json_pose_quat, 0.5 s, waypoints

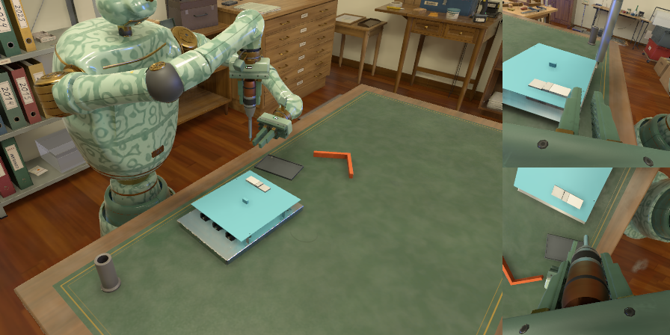R 460 112 292, 0 -1 -100, -90 -43 0, 38. L 470 149 127, -8 -97 -24, -100 9 0, 14. Base. Camera 1012 -790 775, -43 70 -57, 86 52 -1
{"right": {"position": [0.460, 0.112, 0.292], "rotation": [0.003, 0.846, -0.534, 0.005], "gripper": 0.038}, "left": {"position": [0.470, 0.149, 0.127], "rotation": [0.455, 0.530, -0.580, 0.418], "gripper": 0.014}, "base": [0.000, 0.000, 0.000]}

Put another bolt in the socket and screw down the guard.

{"right": {"position": [0.523, 0.005, 0.264], "rotation": [0.001, 0.944, -0.329, 0.004], "gripper": 0.028}, "left": {"position": [0.514, 0.074, 0.119], "rotation": [0.410, 0.552, -0.626, 0.368], "gripper": 0.008}}
